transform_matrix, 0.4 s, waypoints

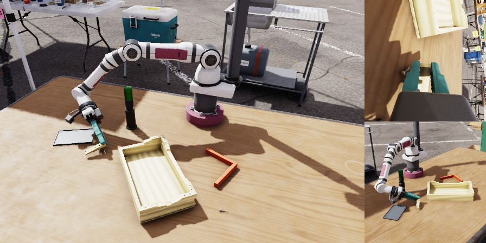R 354 -307 43, 58 69 -43, 54 7 84, 15. Camera 1044 201 688, -79 -23 -56, -29 96 2
matrix: -0.608 0.541 0.581 0.354 0.719 0.066 0.692 -0.307 0.335 0.839 -0.429 0.043; gripper: 0.015

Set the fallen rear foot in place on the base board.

matrix: -0.607 0.540 0.583 0.361 0.721 0.066 0.690 -0.315 0.334 0.839 -0.429 0.042; gripper: 0.000
